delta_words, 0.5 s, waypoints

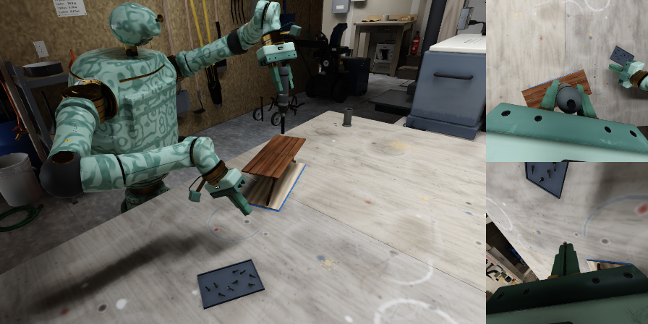R -22 496 626, 55 83 -12, -67 52 53, 2. L 112 227 868, 21 92 -34, -85 0 -53, 31. Base. Camera 601, -3 48 87, 100 6 0

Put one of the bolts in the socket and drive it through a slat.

R right 23 up 22 away 56 tipnear 20 ccw 33 tipright 11 close 2 L up 1 close 31
